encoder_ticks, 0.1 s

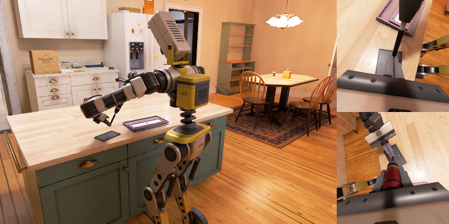R joints 74 19 -75 87 -91 67 -13, 470 65 207, 0 57 -82, 97 -21 -15, 35. L joints 54 50 -71 83 -70 61 -74, 470 166 81, -1 -67 -74, -100 1 0, 2. Torso joints 423. Base. Camera -730 1027 620, 60 -74 -30, -77 -63 2
2885,2268,1200,3034,1016,2815,1900,35,2667,2612,1239,2988,1255,2738,1204,2,423,0,0,2048

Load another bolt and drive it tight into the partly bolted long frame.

2884,2269,1201,3035,1018,2813,1899,0,2667,2612,1239,2987,1255,2738,1204,17,423,0,0,2048
